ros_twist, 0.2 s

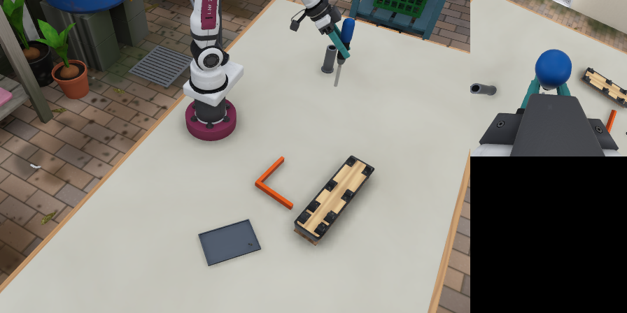R 336 235 1028, 64 14 -76, 30 -95 7, 29. Camera 539 -804 1764, -31 55 -78, 87 49 1

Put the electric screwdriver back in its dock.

twist: {linear: {x: -0.071, y: 0.192, z: 0.004}, angular: {x: 0.02, y: 0.13, z: 1.00}}
gripper: {position: 0.000}
